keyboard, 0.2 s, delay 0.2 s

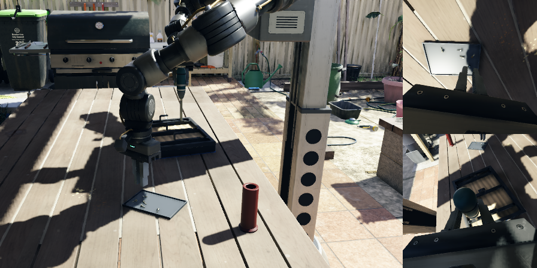R -76 337 1535, 10 64 -76, -99 0 -13, 36. L -157 483 953, 0 100 0, -80 0 60, 12. Base. Camera 543, 1 34 94, 100 -2 0

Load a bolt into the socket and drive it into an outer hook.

R> x10
